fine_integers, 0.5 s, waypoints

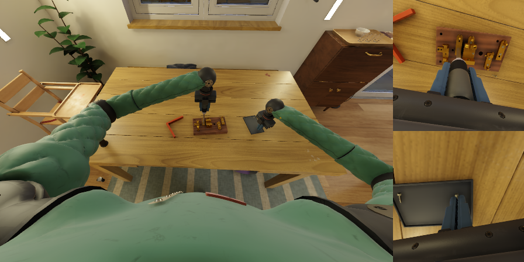R 647 -402 24, 0 0 -100, -92 -40 0, 2. L 661 -22 183, 0 0 -100, 0 -100 0, 31. Camera 132 -1 764, 54 3 -84, 4 -100 0
64651,-40183,2382,-26306,17166,6,153,66061,-2240,18298,31408,47,56,3079

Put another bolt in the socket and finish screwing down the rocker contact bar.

63430,-37607,6245,-30465,8698,-2373,0,63971,-4285,23282,29499,46,108,2079
